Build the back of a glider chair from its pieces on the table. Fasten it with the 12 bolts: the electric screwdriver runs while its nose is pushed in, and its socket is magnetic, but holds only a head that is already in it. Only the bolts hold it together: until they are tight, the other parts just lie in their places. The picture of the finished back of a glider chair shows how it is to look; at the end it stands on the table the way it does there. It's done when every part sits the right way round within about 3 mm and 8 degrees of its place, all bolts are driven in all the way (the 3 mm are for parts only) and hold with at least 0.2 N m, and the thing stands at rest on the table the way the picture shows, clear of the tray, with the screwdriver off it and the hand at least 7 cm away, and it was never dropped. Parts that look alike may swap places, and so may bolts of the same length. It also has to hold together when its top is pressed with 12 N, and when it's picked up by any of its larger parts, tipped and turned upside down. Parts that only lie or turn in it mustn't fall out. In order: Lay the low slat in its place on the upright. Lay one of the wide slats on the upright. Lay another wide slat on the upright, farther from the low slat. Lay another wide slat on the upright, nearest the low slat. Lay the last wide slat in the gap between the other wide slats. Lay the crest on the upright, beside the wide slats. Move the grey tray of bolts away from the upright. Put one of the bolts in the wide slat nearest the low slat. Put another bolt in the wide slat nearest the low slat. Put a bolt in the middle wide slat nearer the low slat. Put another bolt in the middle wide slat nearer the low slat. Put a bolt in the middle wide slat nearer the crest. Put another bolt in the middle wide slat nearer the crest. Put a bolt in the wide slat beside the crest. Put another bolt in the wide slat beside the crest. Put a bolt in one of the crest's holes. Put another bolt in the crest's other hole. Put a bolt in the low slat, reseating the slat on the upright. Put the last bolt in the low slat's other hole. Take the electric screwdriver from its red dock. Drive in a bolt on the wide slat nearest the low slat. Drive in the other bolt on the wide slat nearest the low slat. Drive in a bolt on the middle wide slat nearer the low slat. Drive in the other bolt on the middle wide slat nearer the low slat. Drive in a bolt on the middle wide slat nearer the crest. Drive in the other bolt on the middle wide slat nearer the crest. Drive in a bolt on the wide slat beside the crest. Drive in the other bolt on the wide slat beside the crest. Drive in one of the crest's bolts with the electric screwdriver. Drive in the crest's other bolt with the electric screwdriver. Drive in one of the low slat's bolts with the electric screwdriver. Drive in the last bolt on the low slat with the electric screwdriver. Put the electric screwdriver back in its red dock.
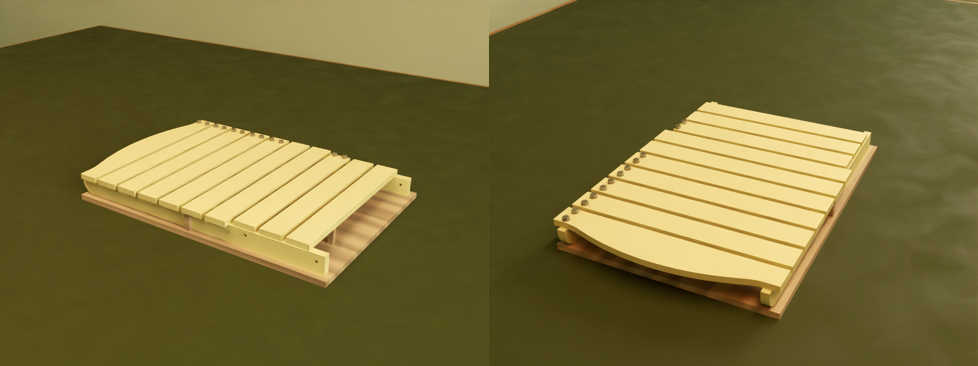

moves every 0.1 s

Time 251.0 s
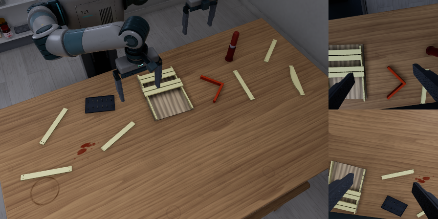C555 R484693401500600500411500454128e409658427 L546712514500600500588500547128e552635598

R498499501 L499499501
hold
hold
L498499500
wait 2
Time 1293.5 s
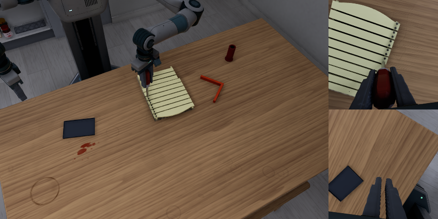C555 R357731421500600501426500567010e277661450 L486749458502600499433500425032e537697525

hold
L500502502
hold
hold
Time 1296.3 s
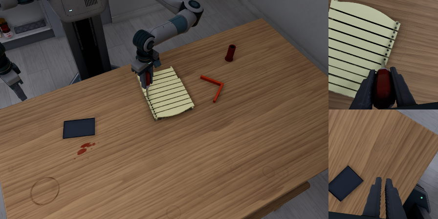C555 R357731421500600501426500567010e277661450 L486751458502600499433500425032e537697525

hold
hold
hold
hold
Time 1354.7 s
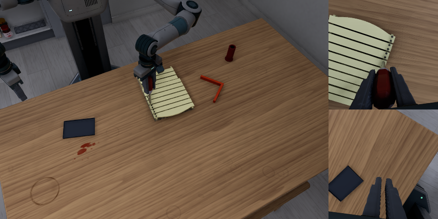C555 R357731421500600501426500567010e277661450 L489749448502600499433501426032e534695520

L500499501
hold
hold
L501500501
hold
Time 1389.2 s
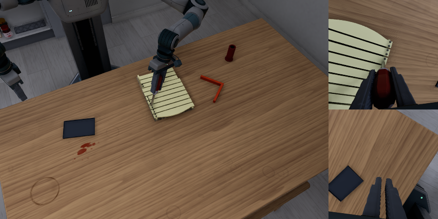C555 R357731421500600501426500567010e277662450 L496751449482596478436472429032e544704540

L491491491511500489500
L490490491511500489500
L491492491511500490500
L492494492509500491500
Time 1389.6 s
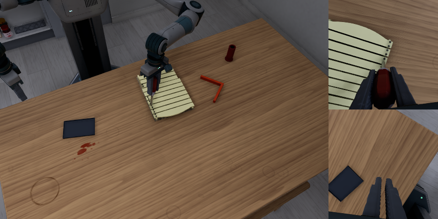C555 R357731421500600501426500567010e277662450 L493749446495600492433491426032e536698525

L494496494507500493500
L497497498504500495500
hold
hold
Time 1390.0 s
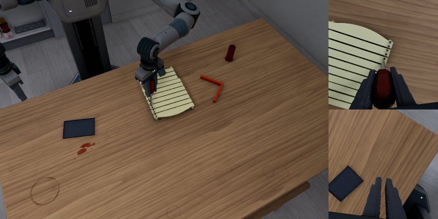C555 R357731421500600501426500567010e277662450 L491748444502600499433501426032e532696518

hold
L500498501
hold
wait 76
L501499498
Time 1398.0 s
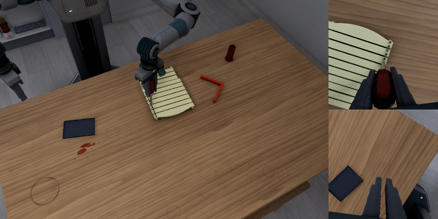C555 R357731421500600501426500567010e277662450 L491748444502600499433500426032e532695518

L503499495
L503500494
L503500495
L502500497
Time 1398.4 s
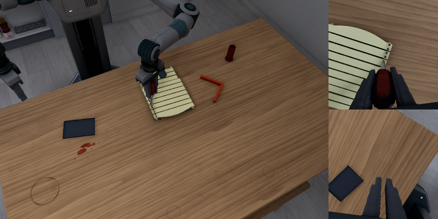C555 R357731421500600501426500567010e277662450 L492749442502600499433500426032e531695517

L502500499
L501501500
hold
L500500501
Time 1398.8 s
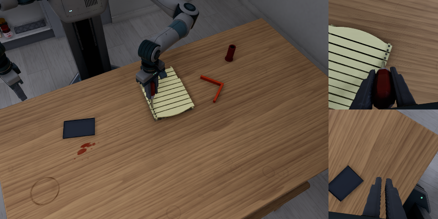C555 R357731421500600501426500567010e277662450 L492749441502600499433501426032e530695516

hold
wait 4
L501500502
hold
hold
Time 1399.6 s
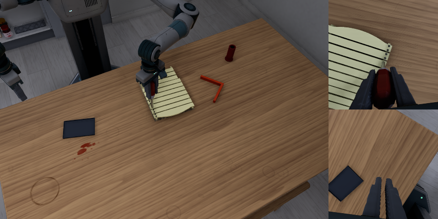C555 R357731421500600501426500567010e277662450 L492749441502600499433500426032e531695517

L500499502
hold
L499500501
hold
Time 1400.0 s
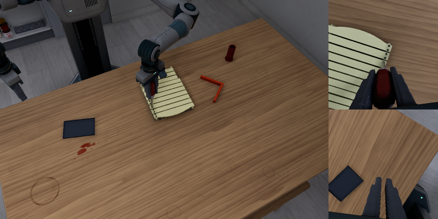C555 R357731421500600501426500567010e277662450 L492749441503600499433501426032e531695517

L500499501
hold
L501500501
hold
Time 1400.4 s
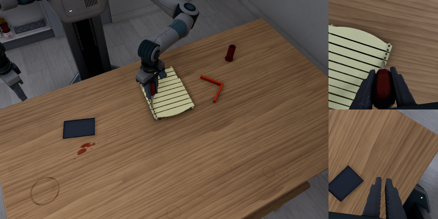C555 R357731421500600501426500567010e277662450 L492749441502600499433501426032e530695516

hold
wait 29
L500502501
hold
hold
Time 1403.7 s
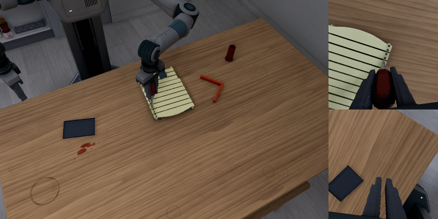C555 R357731421500600501426500567010e277662450 L492749441502600499433501426032e530695516

L500502501
hold
L500503501
hold
hold
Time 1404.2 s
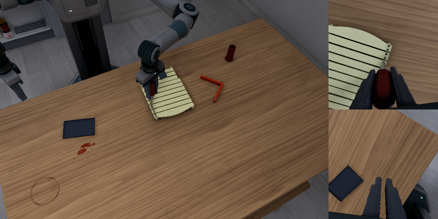C555 R357731421500600501426500567010e277662450 L492749441502600499433501426032e530696516

L501502501
hold
L501503500
hold
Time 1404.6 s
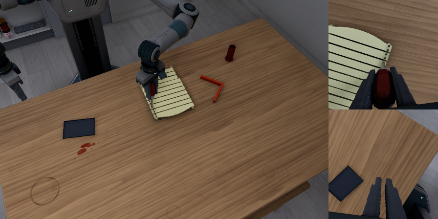C555 R357731421500600501426500567010e277662450 L492750441502600499433501426032e530696516

L500502501
hold
hold
L500502501
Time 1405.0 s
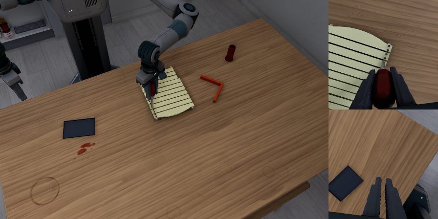C555 R357731421500600501426500567010e277662450 L492750441503600499433501426032e530696516

L500503501
hold
hold
hold
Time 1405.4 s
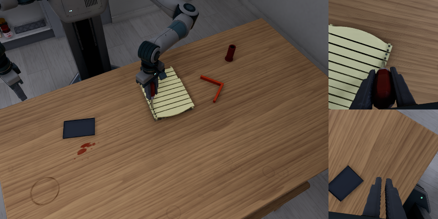C555 R357731421500600501426500567010e277662450 L492750441503600499433501426032e530696516

hold
hold
L500503501
hold
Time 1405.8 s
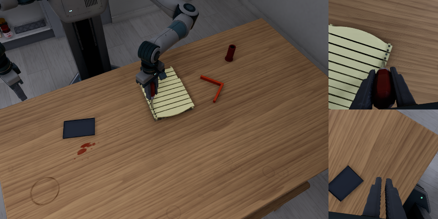C555 R357731421500600501426500567010e277662450 L492750441503600499433501426032e530696516

hold
hold
hold
hold
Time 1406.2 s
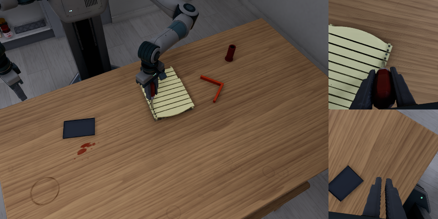C555 R357731421500600501426500567010e277662450 L492750441503600499433501426032e530696516

hold
hold
L500503501
hold
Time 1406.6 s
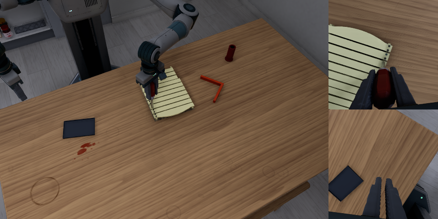C555 R357731421500600501426500567010e277662450 L492751441503600499433501426032e530696516

hold
hold
hold
hold
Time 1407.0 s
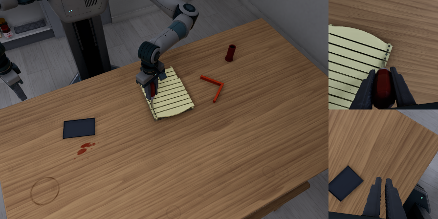C555 R357731421500600501426500567010e277662450 L492751441503600499433501426032e530696516

hold
hold
hold
L500503501
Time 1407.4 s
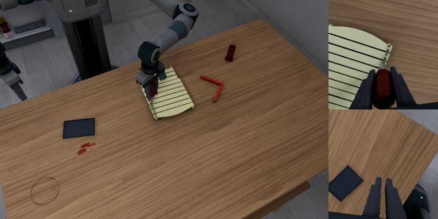C555 R357731421500600501426500567010e277662450 L492751441503600499433501426032e530696516

hold
hold
L500502501
hold
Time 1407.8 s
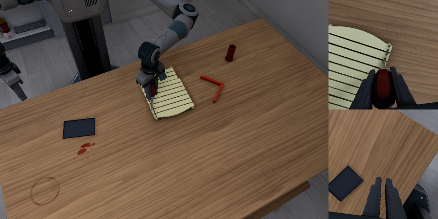C555 R357731421500600501426500567010e277662450 L492751441503600499433501426032e530696516

hold
hold
L500503501
hold
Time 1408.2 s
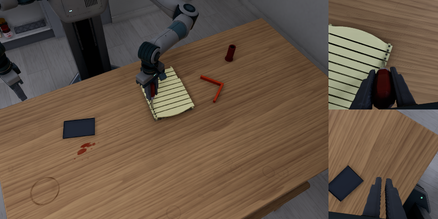C555 R357731421500600501426500567010e277662450 L492751441503600499433501426032e530696516

hold
L500502501
hold
hold
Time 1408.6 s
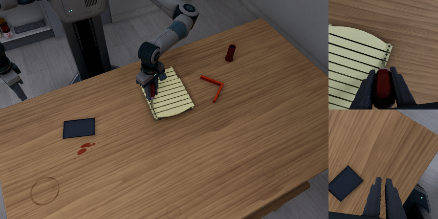C555 R357731421500600501426500567010e277662450 L492751441502600499433501426032e530697516

hold
L500503501
hold
hold
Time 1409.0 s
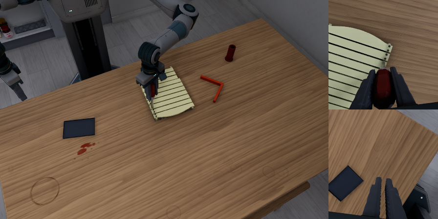C555 R357731421500600501426500567010e277662450 L492751441502600499433501426032e530697517

hold
hold
hold
hold
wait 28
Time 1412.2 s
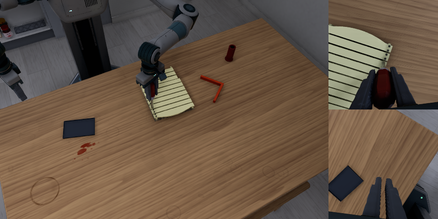C555 R357731421500600501426500567010e277662450 L492751441502600499433501426032e530697517

hold
hold
L500501501
L501499502499500502500
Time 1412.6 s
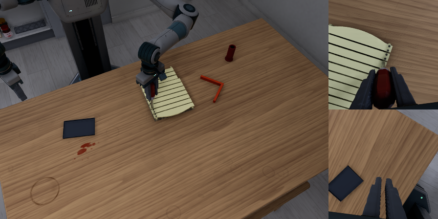C555 R357731421500600501426500567010e277662450 L492751441502600499433501426032e530697517

L504499504496500504500
L506500507492500507500
L508501510489500510500
L510502512487500512500
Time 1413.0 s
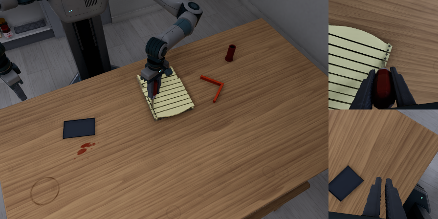C555 R357731421500600501426500567010e277662450 L495751443493599489434487426032e536699524

L510502512487500512500
L509503511488500510500
L507502509491500508500
L505501506494500505500
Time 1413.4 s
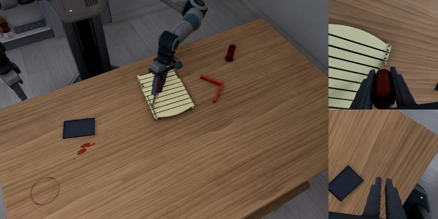C555 R357731421500600501426500567010e277662450 L498751447481595475436469430032e543705539

hold
L500498501500500500500
L498495498503500497500
L495493495506500494500
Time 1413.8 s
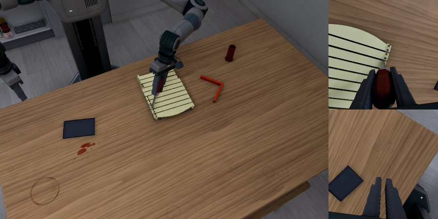C555 R357731421500600501426500567010e277662450 L497751447481595477436470429032e544705540

L492491492509500491500
L491489490511500490500
L491490489512500489500
L492492490511499489500
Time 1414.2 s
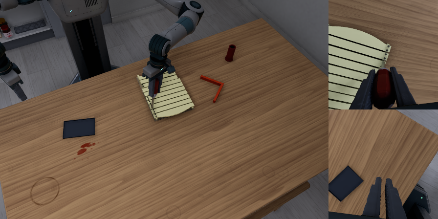C555 R357731421500600501426500567010e277662450 L494749443493599490433489426032e537699526

L493494491509500490500
L494496494507500493500
L497497497504500496500
hold
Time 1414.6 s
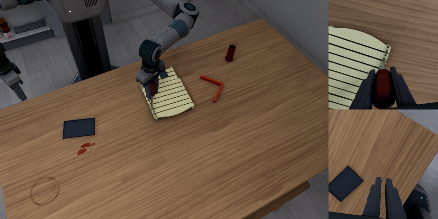C555 R357731421500600501426500567010e277662450 L492748440502600499433500426032e530695516

hold
hold
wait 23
L500498501
L501499499
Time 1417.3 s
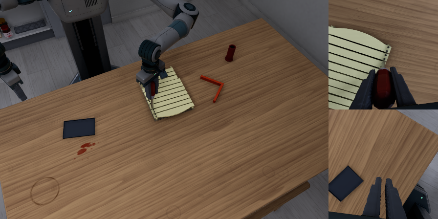C555 R357731421500600501426500567010e277662450 L493748440502600499433500426032e530695516

L502500495
L503501494
L503501494
hold
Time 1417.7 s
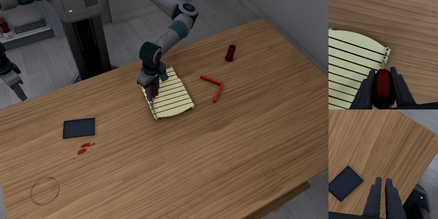C555 R357731421500600501426500567010e277662450 L493749438502600499433500426032e529695515

L501500499
hold
L500500501
hold
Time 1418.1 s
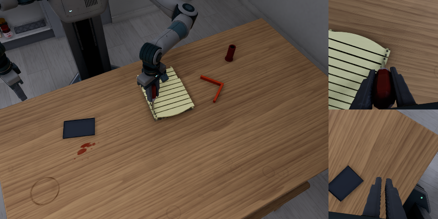C555 R357731421500600501426500567010e277662450 L494749437502600498433500426032e529695514

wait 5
L500500501
hold
hold
L500500502
L500499502
hold
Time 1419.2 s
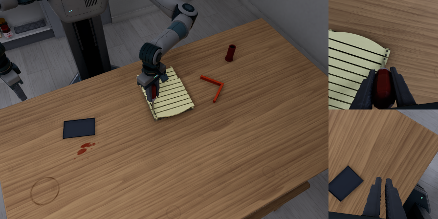C555 R357731421500600501426500567010e277662450 L494749437502600498433500426032e529695514

hold
L500500502
hold
L500499502
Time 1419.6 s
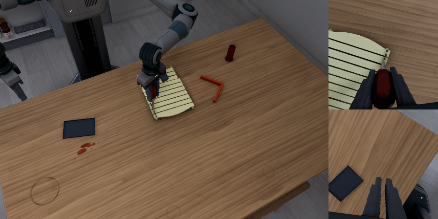C555 R357731421500600501426500567010e277662450 L494749437502600498433500426032e529695515

hold
hold
hold
hold
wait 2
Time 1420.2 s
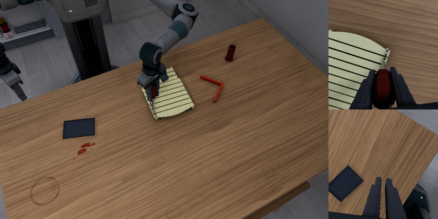C555 R357731421500600501426500567010e277662450 L494749437502600498433500426032e529695515

hold
Le499495499
hold
hold
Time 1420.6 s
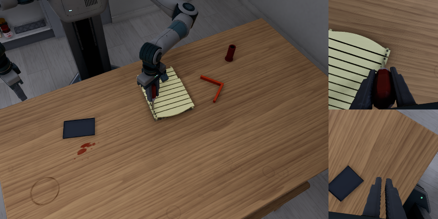C555 R357731421500600501426500567010e277661450 L494749437502600499433500426032e529693515

hold
hold
hold
hold
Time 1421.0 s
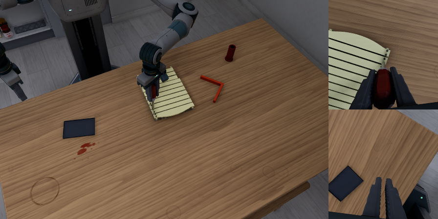C555 R357732421500600501426500567010e277661450 L494749437502600498433500426032e529693515

hold
hold
hold
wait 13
L501501502
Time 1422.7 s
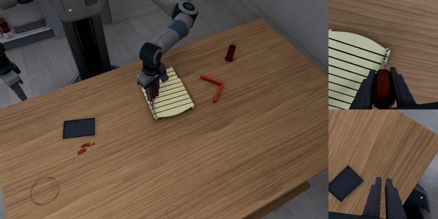C555 R357731421500600501426500567010e277661450 L494749437502600498433500426032e529693515

L501502502
L501503502
hold
hold
L501503502
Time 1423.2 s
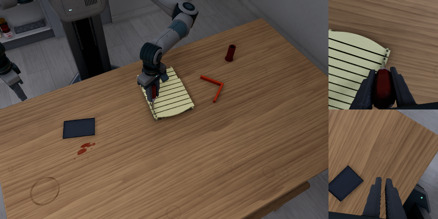C555 R357731421500600501426500567010e277661450 L494749437502600498433500426032e529694515

hold
hold
L501503502
hold
